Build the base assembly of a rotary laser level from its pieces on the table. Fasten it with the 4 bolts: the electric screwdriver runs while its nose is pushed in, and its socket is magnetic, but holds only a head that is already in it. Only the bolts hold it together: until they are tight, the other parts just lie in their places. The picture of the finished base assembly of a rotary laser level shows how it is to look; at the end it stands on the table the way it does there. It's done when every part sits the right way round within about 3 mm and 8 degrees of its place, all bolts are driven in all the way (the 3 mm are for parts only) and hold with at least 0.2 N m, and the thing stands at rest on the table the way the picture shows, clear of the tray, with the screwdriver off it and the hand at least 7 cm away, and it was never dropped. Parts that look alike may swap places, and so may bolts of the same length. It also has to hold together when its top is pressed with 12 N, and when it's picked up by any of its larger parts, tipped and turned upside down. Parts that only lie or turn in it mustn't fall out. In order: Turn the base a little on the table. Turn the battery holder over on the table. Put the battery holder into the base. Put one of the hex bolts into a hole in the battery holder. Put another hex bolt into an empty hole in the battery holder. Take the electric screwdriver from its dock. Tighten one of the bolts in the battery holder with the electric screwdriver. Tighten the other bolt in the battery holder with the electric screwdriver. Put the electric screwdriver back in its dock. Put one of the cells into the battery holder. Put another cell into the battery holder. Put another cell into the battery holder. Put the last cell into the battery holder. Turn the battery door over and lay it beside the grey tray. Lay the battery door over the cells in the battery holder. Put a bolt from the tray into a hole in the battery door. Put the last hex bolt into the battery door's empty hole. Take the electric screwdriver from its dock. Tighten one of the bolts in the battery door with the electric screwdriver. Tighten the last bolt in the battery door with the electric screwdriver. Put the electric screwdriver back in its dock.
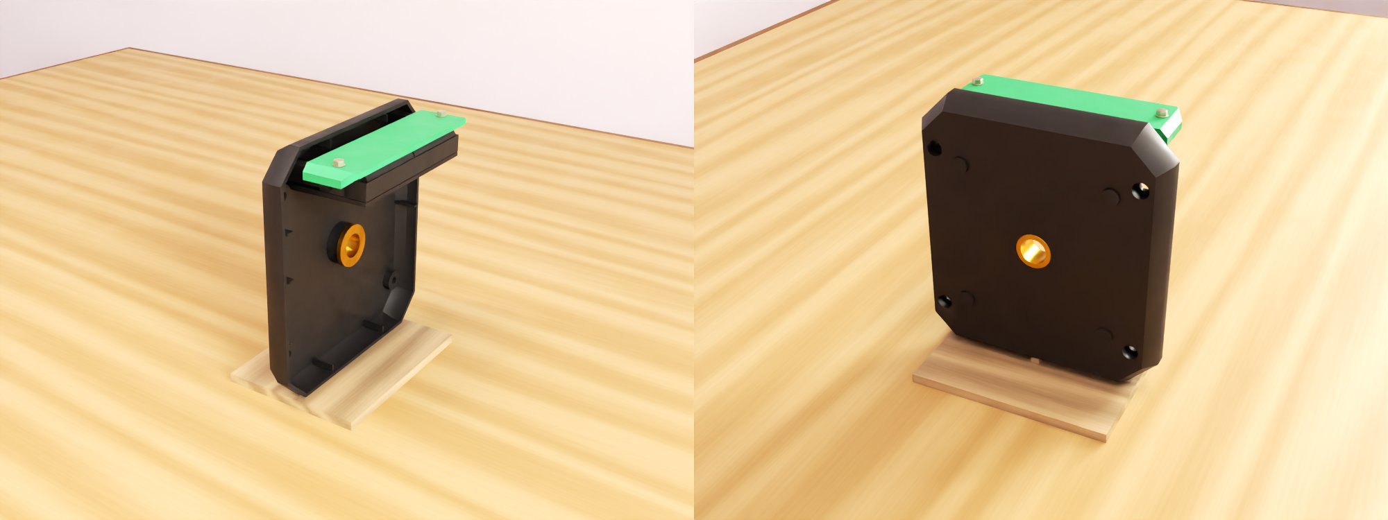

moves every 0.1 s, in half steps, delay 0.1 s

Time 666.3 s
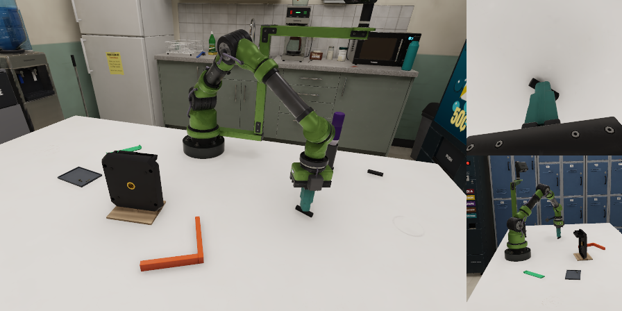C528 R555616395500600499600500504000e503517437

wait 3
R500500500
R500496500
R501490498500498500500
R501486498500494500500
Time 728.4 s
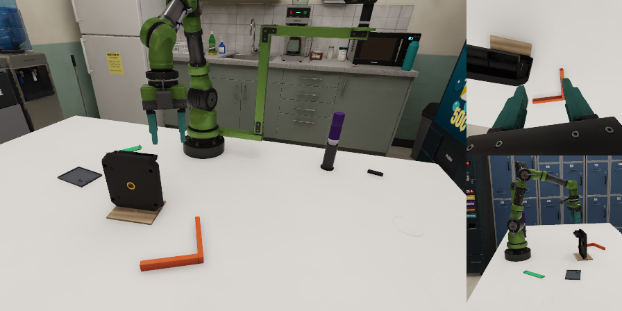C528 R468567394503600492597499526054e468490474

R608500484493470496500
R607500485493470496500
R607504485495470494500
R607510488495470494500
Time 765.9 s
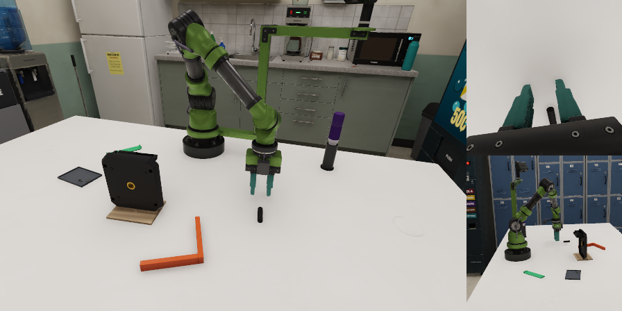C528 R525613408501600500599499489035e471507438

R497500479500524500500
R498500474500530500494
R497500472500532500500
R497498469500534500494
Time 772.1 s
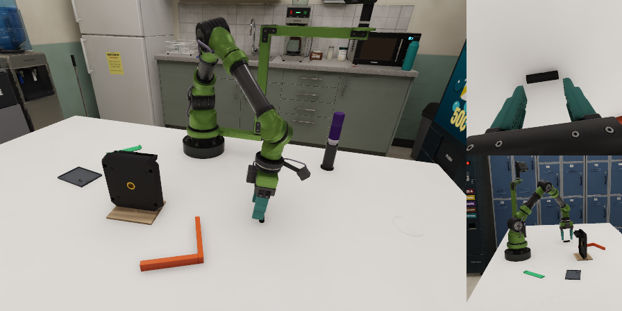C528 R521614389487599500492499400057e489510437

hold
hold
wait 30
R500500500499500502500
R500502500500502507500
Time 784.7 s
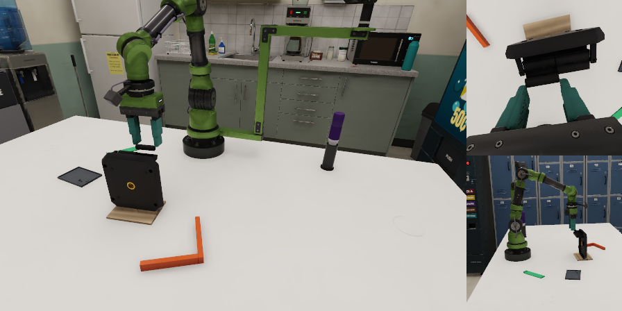C528 R447575407500600500401500516048e470489475

hold
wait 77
R501502498
R501506496498502492500
R501510496497502486500
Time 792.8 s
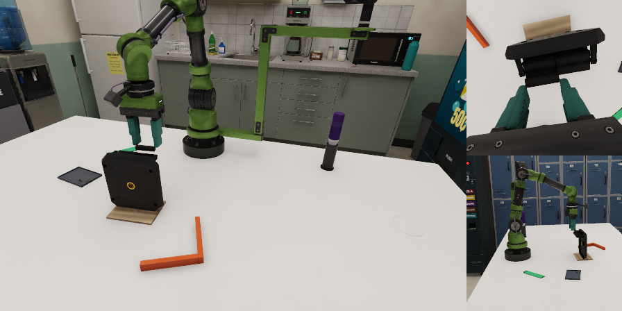C528 R447576406501600500401501516048e470489475

R498510496499500487500
R499508497498500492500
R498508499
R497508501
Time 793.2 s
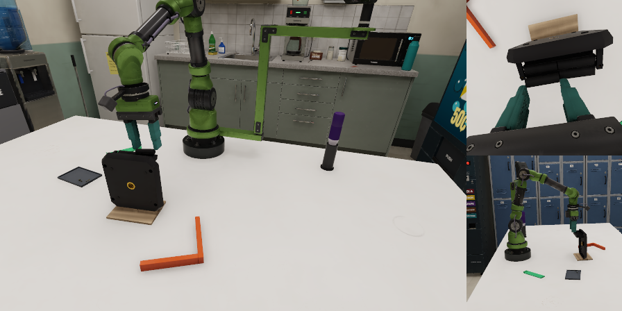C528 R447577405509600498402509517048e469490473

hold
R497502501501500503500
R498502499500500507500
R500504500500500510500
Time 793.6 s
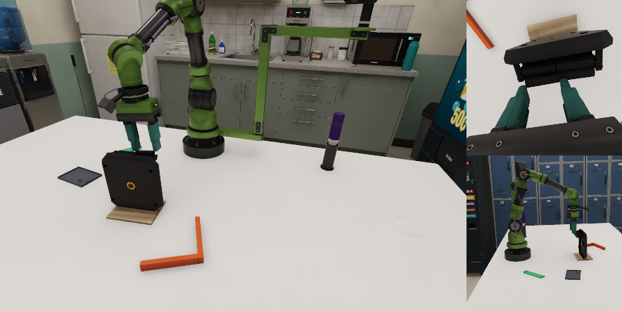C528 R447579405507600498402507517048e469490473

R500504500502500511500
R500504500504500512500
R500504500502500511500
R501504498502500511500
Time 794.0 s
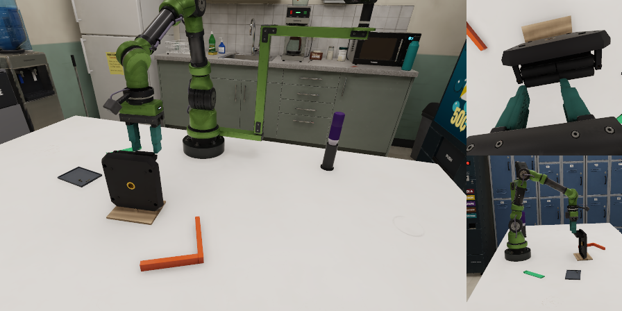C528 R447579405499600500401499517048e469490473

R501502498502500511500
R500502500502500508500
R500500500499500504500
hold
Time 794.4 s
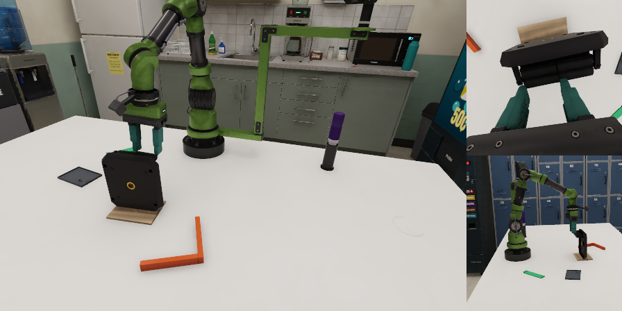C528 R447580405492600501402492517048e470490473

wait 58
R500500500500500500514
R500500500500500500506
hold
hold
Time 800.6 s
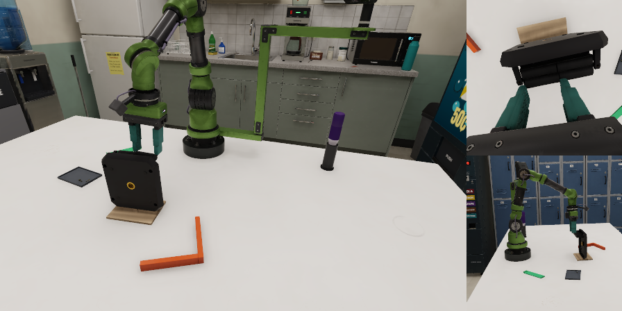C528 R447580405492600501402492517048e470490473

hold
hold
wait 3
R499492502
R499480502
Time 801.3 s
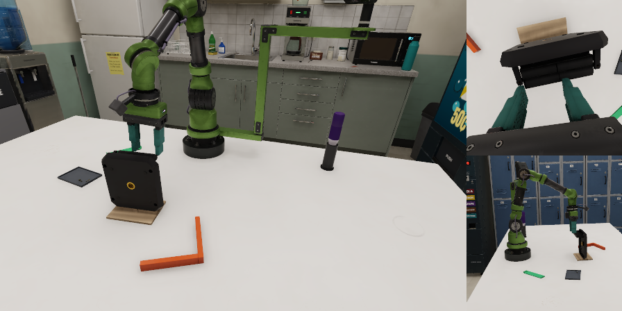C528 R447580405492600501402492517054e470489473

R500482500
hold
hold
R500500500
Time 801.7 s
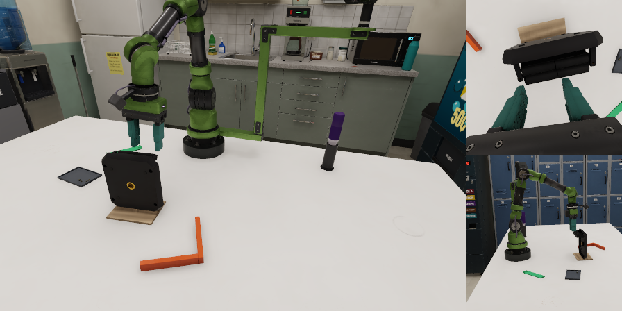C528 R447577406492600501402492517054e470489474

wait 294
R496494502
R487482508500504500500
R469480520500508500500
R448488537501514498500
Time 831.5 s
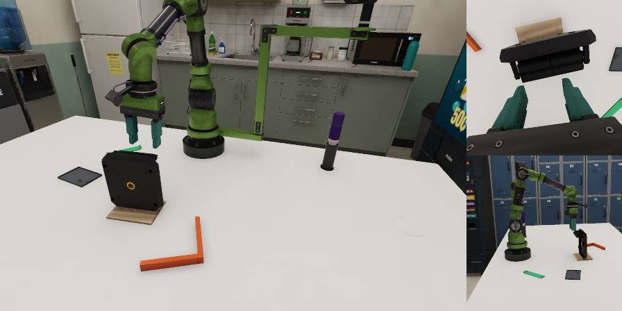C528 R444574408492600501402492519054e470489476

R429496548499518497500
R416498552499520497500
R413500557499520497500
R416504559499522497500
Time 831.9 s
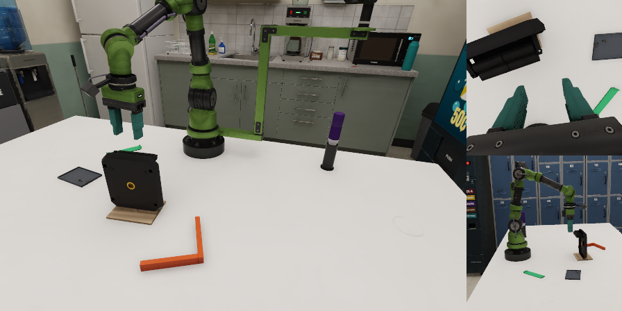C528 R429573417494600501405494531054e469488479

R425510560500522500500
R434518559500520500500
R441524554500518500500
R449526547500516500500
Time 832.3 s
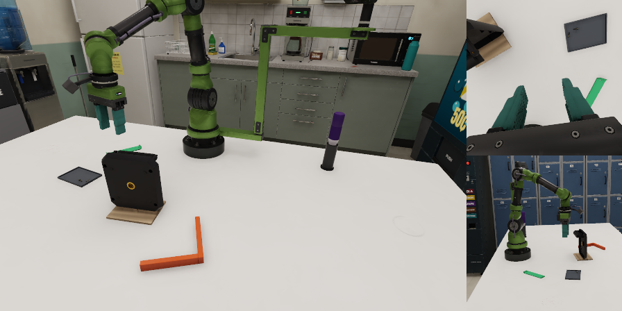C528 R413576430496600501411496546054e467489480

R456528543501514498500
R461530544498514499500
R464534546498514499500
R467536545500514500500
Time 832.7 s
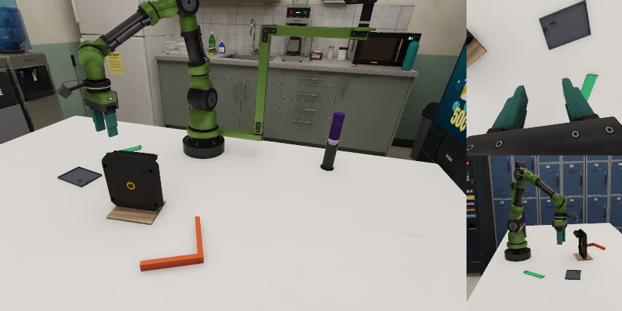C528 R402584441497600501418497557054e462490477

R471538543500514500500
R472538544498514499500
R475540544498512499500
R475540544500512500500
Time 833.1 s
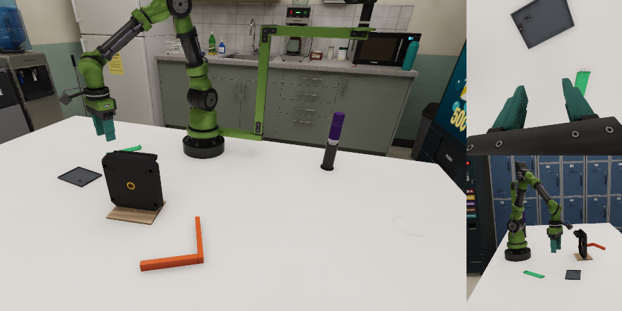C528 R396592451498600501424498565054e457491474

R474540543500514500500
R475542544500514500500e464512492
R475542544498514499500
R476540542498512499500
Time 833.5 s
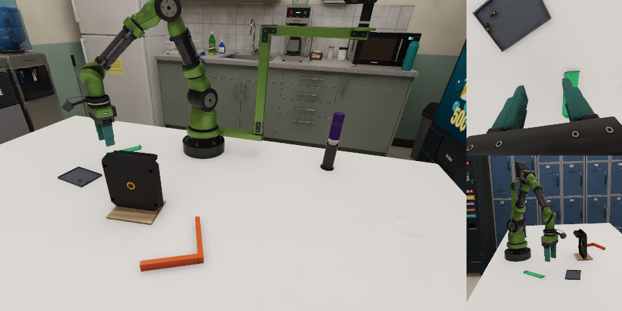C528 R391600459499600501430499571054e452493472

R476540542500512500500
R476540542500514500500
R477536538498512499495
R481528531498508499500
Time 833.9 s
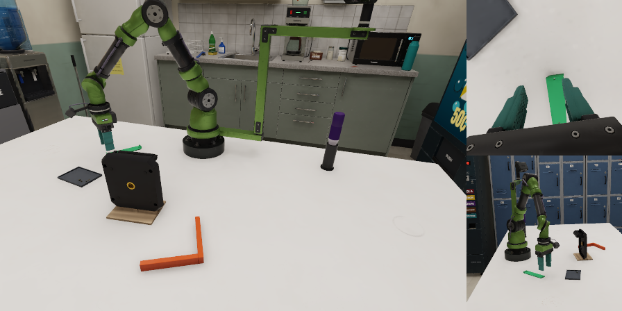C528 R386609468500600500438500578054e443497470

R488518521500506500500
R494508508
hold
hold
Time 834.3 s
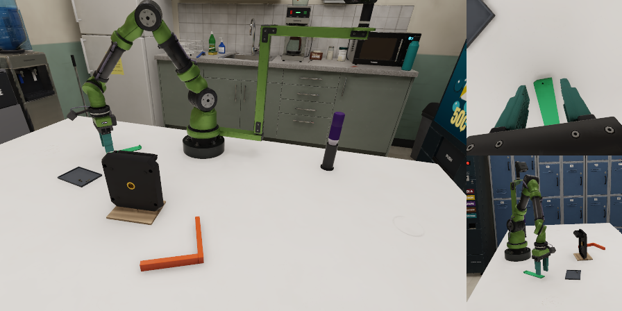C528 R384612472500600500440500580049e438499470

hold
hold
hold
R500500500500500500503
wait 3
R500500500500500500496
hold
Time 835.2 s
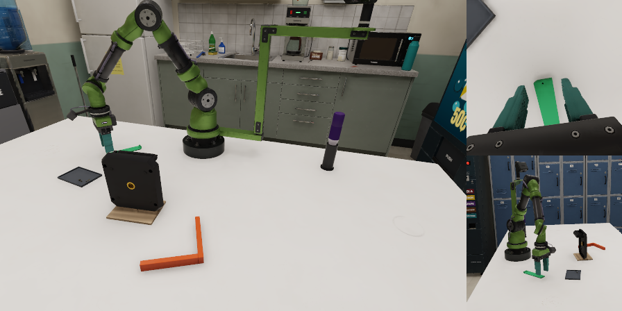C528 R384612472500600500440500580052e438499470

hold
R500500500500500500506
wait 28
R500502500
R502514501
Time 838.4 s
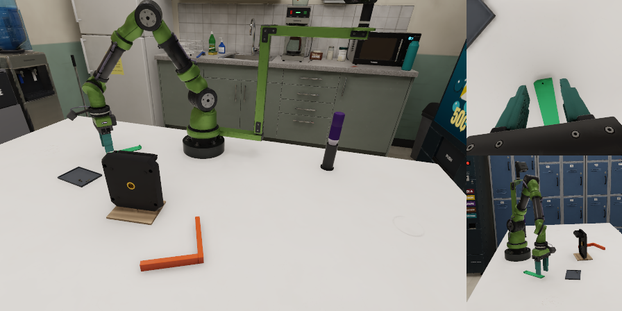C528 R384613472500600500440500580048e438499470

R504524501500500500497
R504524501500500500508
R504520501
R503516499
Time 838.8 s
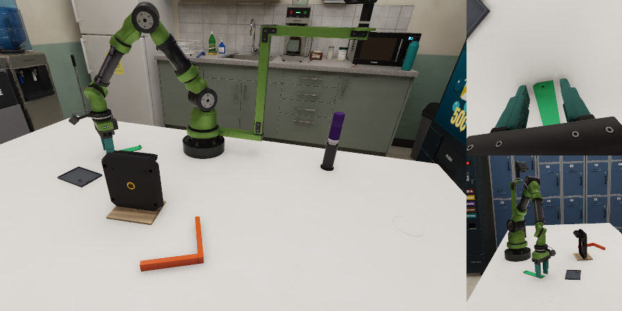C528 R385617472500600500440500580046e436501469

R500514500500500500497
hold
hold
R500498500499500502496
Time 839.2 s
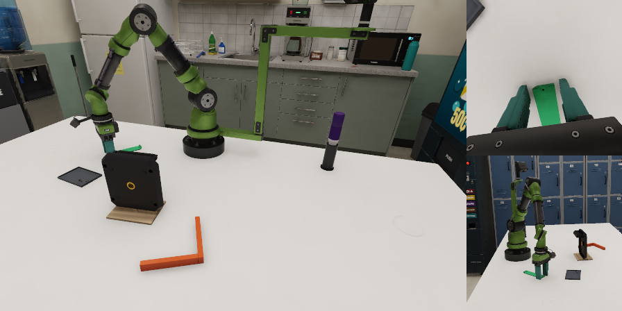C528 R385619472500600500440500580046e434502468

hold
R500500500500500500497
hold
R500500500500500500497
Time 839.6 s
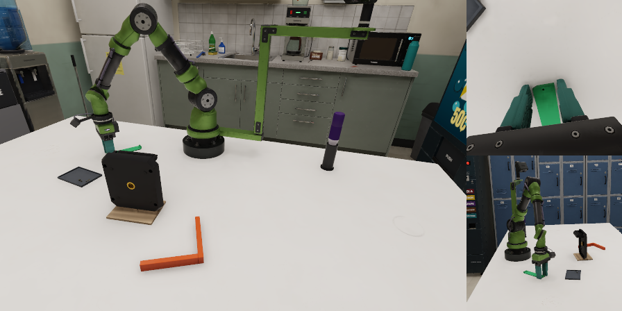C528 R385619472500600500440500580039e435502469

hold
R500500500500500500497
hold
R500500500500500500497
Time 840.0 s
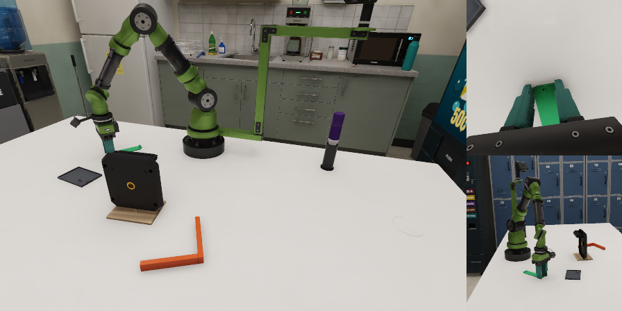C528 R385619472500600500440500580033e435502469

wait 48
R500486500
R501466498
R498454496496500507500
R493452496489500517500
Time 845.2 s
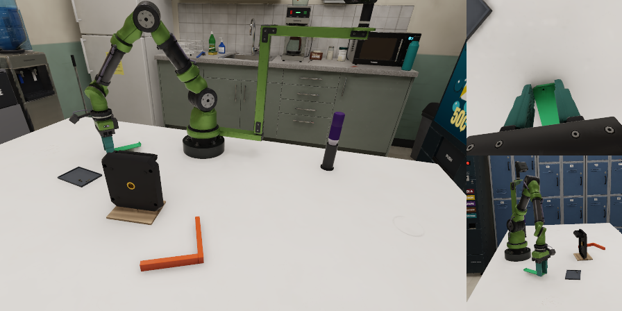C528 R384613472497600498440500580033e439498470

R493452496482500524500
R493450496478500529500
R492450494477500530500
R490450493477500530500
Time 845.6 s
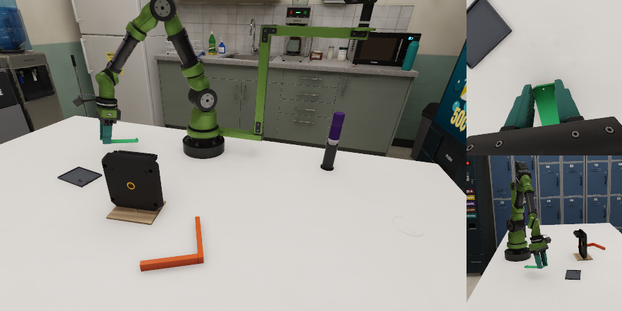C528 R383602471477596483440500580033e451492481

R487452494478500529500
R485454490478500529500
R478460485477500530500
R474466482477500530500
